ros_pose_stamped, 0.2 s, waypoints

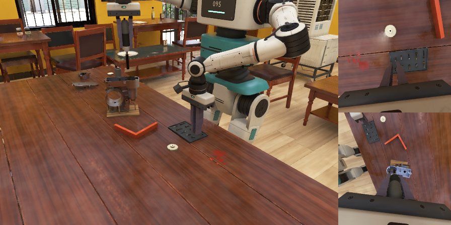R 521 -146 322, 0 0 -100, 91 -42 0, 30. L 416 210 39, -4 -1 -100, 4 -100 0, 13. Base. Camera 1021 870 553, -52 -73 -44, -82 58 1
right_pose: {position: {x: 0.5209, y: -0.1464, z: 0.3218}, orientation: {x: -0.843, y: -0.538, z: 0.001, w: 0.002}}
right_gripper: {position: 0.0302}
left_pose: {position: {x: 0.4165, y: 0.2101, z: 0.0390}, orientation: {x: 1.000, y: 0.019, z: -0.021, w: 0.003}}
left_gripper: {position: 0.0130}
base: {forward: 0.0000, left: 0.0000, turn_left: 0.000}

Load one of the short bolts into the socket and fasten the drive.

right_pose: {position: {x: 0.5207, y: -0.1463, z: 0.3228}, orientation: {x: -0.843, y: -0.538, z: 0.001, w: 0.002}}
right_gripper: {position: 0.0004}
left_pose: {position: {x: 0.4163, y: 0.2102, z: 0.0390}, orientation: {x: 1.000, y: 0.019, z: -0.020, w: 0.002}}
left_gripper: {position: 0.0090}
